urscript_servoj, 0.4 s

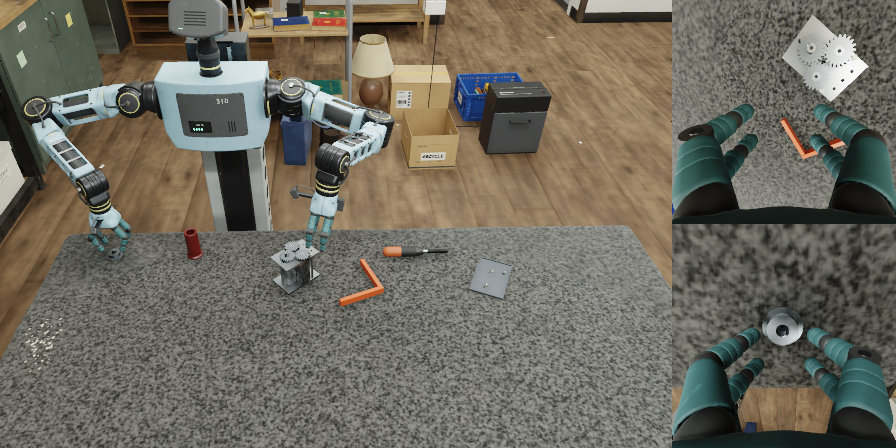R joints 14 85 -41 131 68 -73 136, 323 -317 35, 0 0 -100, 0 -100 0, 47, tips 19 -32 132, 19 31 131, -19 31 131, -19 -31 131. L joints 64 67 -53 102 86 -90 21, 501 313 202, 18 -18 -97, -96 16 -21, 60, tips 19 38 131, 19 -38 131, -19 -38 131, -19 38 131. Torso joints 660. Base. Camera 1596 346 1146, -77 1 -63, 2 100 0
servoj([0.2521, 1.4879, -0.7190, 2.2837, 1.1888, -1.2747, 2.3749]) # right
rq_move(148) # right
set_thumb([0.019, -0.032, 0.132]) # right
set_index([0.019, 0.031, 0.131]) # right
set_middle([-0.019, 0.031, 0.131]) # right
set_ring([-0.019, -0.031, 0.131]) # right
servoj([1.1085, 1.1767, -0.9265, 1.7887, 1.5042, -1.5628, 0.3670]) # left
rq_move(118) # left
set_thumb([0.019, 0.038, 0.131]) # left
set_index([0.019, -0.038, 0.131]) # left
set_middle([-0.019, -0.038, 0.131]) # left
set_ring([-0.019, 0.038, 0.131]) # left
set_torso([0.660])
set_base([0.000, 0.000, 0.0000])

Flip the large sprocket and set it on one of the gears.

servoj([0.2344, 1.4623, -0.7371, 2.2650, 1.1504, -1.2606, 2.3774]) # right
set_thumb([0.019, -0.031, 0.131]) # right
set_index([0.019, 0.032, 0.131]) # right
set_middle([-0.019, 0.032, 0.131]) # right
